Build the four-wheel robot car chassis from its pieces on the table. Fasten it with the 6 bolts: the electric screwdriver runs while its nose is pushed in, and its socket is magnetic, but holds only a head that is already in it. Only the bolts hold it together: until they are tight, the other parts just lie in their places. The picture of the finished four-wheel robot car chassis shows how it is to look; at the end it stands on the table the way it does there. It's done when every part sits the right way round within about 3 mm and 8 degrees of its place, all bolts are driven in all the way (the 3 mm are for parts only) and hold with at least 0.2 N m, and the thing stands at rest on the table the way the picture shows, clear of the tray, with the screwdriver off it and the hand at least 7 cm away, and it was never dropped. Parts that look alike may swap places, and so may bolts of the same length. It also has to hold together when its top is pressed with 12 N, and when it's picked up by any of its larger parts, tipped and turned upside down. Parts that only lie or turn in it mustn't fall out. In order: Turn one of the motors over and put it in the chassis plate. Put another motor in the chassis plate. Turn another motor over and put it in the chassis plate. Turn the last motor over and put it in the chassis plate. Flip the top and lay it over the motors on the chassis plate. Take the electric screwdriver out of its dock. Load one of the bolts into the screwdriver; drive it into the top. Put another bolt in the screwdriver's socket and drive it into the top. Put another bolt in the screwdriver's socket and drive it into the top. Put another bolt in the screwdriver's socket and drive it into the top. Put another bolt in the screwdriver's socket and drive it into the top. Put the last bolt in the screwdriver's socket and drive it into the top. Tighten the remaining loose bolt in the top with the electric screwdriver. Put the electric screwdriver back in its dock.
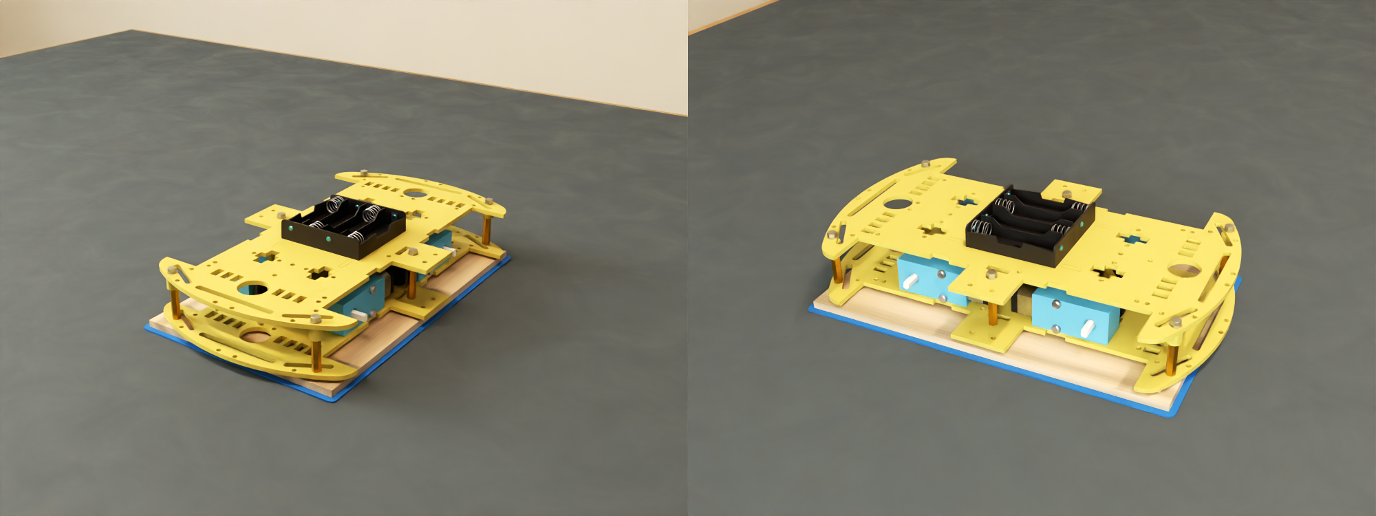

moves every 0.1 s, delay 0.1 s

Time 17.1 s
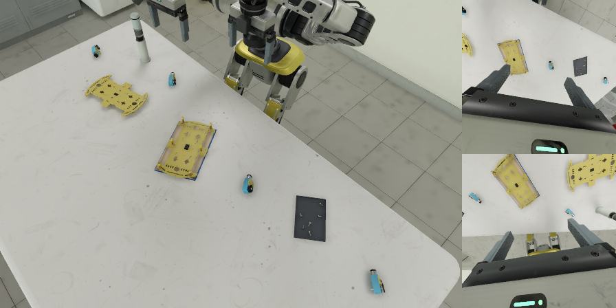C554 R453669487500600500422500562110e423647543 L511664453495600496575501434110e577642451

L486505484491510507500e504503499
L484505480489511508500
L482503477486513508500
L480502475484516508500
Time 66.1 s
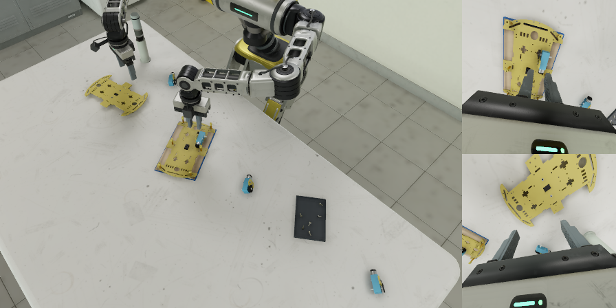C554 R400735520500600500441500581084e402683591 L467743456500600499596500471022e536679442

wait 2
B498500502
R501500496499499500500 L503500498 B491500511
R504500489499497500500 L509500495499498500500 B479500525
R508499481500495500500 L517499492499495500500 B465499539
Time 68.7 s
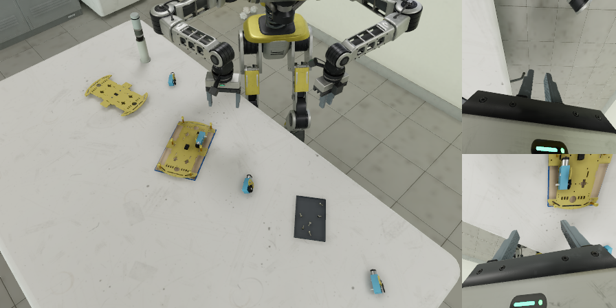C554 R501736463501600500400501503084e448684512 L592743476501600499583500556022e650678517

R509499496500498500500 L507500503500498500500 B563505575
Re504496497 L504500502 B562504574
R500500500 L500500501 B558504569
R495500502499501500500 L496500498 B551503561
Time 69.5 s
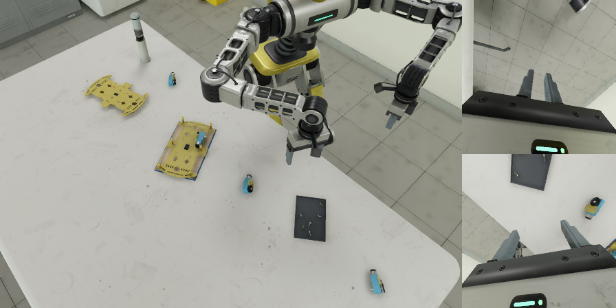C554 R555736414500600500404500472084e488683444 L637743454501600500560500580022e678678513

R474499503500505500500 L482499487500505500500 B503500503
R473499504500506500500 L481498488500505500500 B500500493
R476500503500505500500 L483499488500505500500 B502500485
R480501502500504500500 L485501489499505500500 B505500477
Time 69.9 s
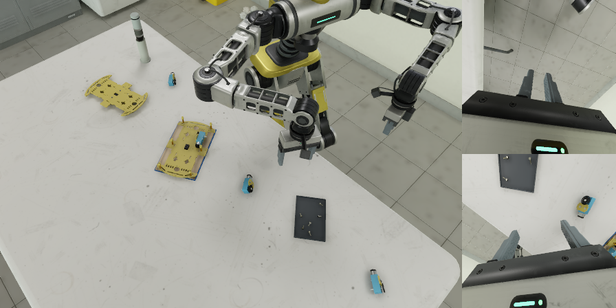C554 R545735414500600500402500480084e483683445 L630742447501600500566499575022e674678506

R483500503500504500500 L487501491499504500500 B507499470
R483500504500504500500 L487500492500504500500 B508499463
R484500504500504500500 L488500493500504500500 B509500456
R486500504500503500500 L489500494500503500500 B511500449
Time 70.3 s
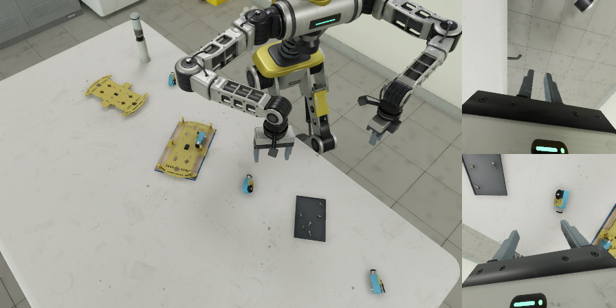C554 R526735416500600500400500495084e469683455 L616743435501600500577499563022e666679490

R487500505501503500500 L489499496500503500500 B512499443
R487501505501503500500 L489500496500503500500 B513499438
R488500505500503500500 L489500497500503500500 B513499433
R491499506500502500500 L490500497499502500500 B514499428
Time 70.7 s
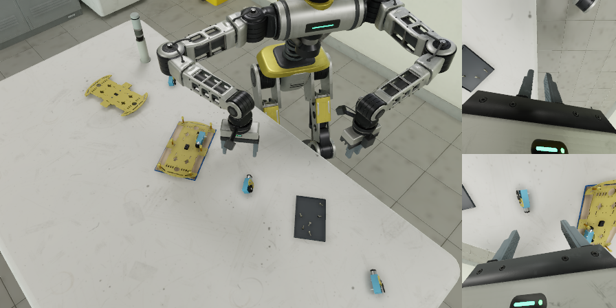C554 R501736423500600500401500517084e454682473 L593743422501600500589499545022e653679467

R492500506500502500500 L491500498499502500500 B515499424
R492501506500502500500 L492500499500502500500 B516499421
R494500505500502500500 L494500500500502500500 B516499419
R496500504 L495500500 B516499417
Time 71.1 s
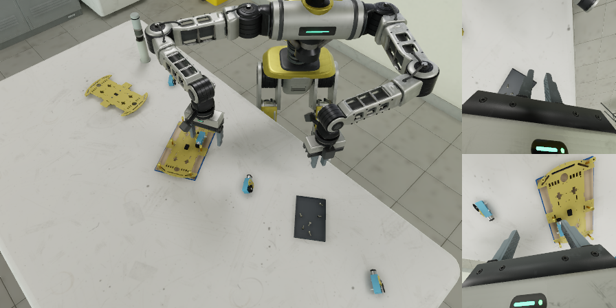C554 R474735438500600500409500542084e442682498 L563743413501600499598499520022e632679443

R497500503500501500500 L496500500500501500500 B517499416
R498500503 L497500501 B517499416
L498500501 B517499417
R500500500 B516498418
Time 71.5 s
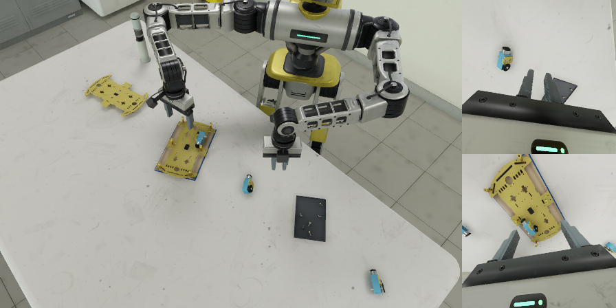C554 R452735459500600500424501564084e437682526 L531743412501600499600499493022e606679424

R500500499 L501500499 B516498419
R500500498 L502500499 B515499422
R502500496501499500500 L504500498500499500500 B515499426
R503499493 L505500497 B514499430
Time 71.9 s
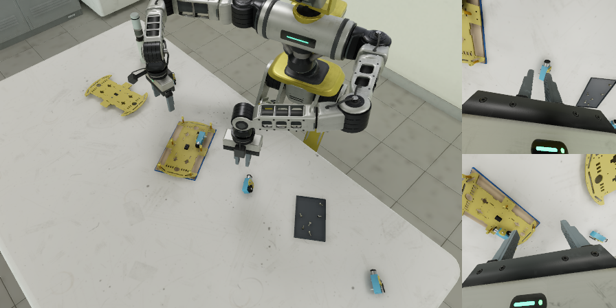C554 R437735484500600500443500582084e439682556 L501743418501600499595499468022e572679409

R502500492500498500500 L505500496500498500500 B513499434
R502500492 L506500496 B512500439
R502500491500498500500 L508499495500498501500 B511500445
R501500488500497500500 L508500493500497500500 B510500452
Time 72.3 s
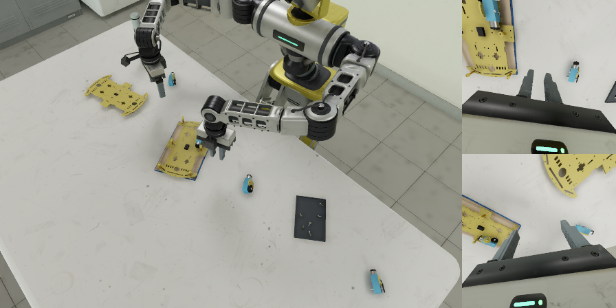C554 R431735498500600500455500589084e443682568 L485743425500600499589499454022e555679405

R501500487500497500500 L508500493500497500500 B508499459
R501500487500497500500 L509500493500497500500 B507499465
R501500487500497500500 L509500492500497500500 B505500472
R501500485500497500500 L509500491500497500500 B504500480
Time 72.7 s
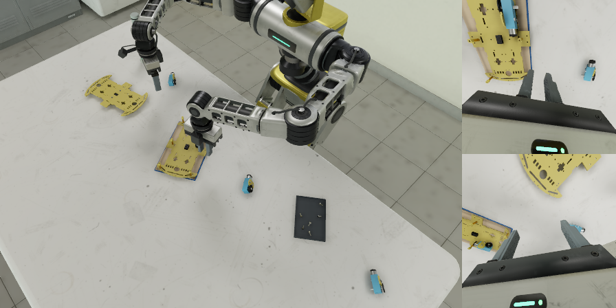C554 R427735506501600500462500593084e446683575 L476743429500600499585499448022e542679401

R501499484500497501500 L511500490500496500500 B502500488
R501499483500496501500 L511500490500496500500
R501500485500496500500 L510500490500497500500
R501500488 L508500492500498500500
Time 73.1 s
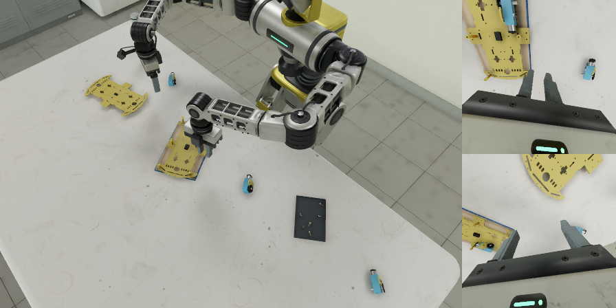C554 R427735503500600500460500592084e445683573 L477743426500600499587499450022e541679398

R500500493500499500500 L504500496
R500500497 L501500499500499500500
hold
hold
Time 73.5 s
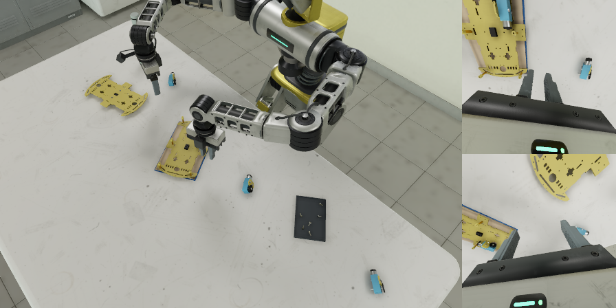C554 R427735500500600500458500591084e444683570 L479743425500600499588500452022e544679396

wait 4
R500500500500500500494
R500500502500502500500 L502500498
R501501504500506500488 L506500494
R502502508501512499500 L514498488500501500500
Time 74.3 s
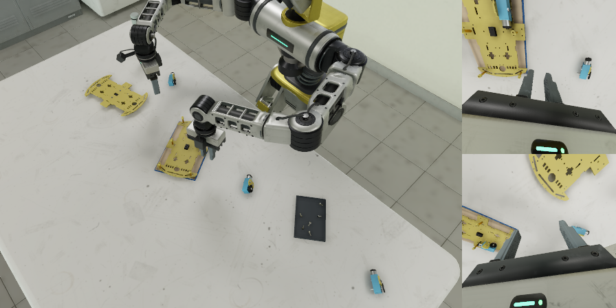C554 R427736501500600500462500593072e444683571 L480743423500600499588500452022e545679395

R502503513502519499495 L522497483500502500500
R504504518502525499500 L529496476500502500500
R505505522502529498494 L534495471500502500500
R506505523502532498500 L537494468500502500500
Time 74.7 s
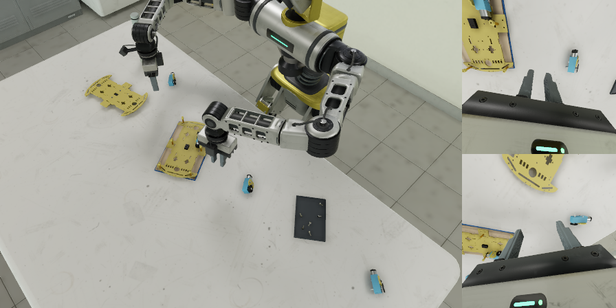C554 R428737507502600502490498600061e446684574 L489741415499600499586500450022e554678391

R506504523503532498494 L537494467500503500500
R505504522503532498500 L537493467
R505506522502532498495 L537492466501502499500
R505506521502533498500 L537492466501503499500
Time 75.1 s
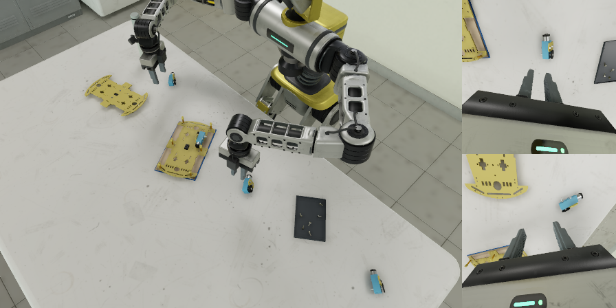C554 R431739517506600503537495593050e450684582 L505739401499600499585500447022e573677385

R505505521503533498494 L536492467500503500500e540496500
R505505521503532498500 L533493469500502500500
R504506522503532498494 L530495473500502499500
R504506522502532499500 L523497479
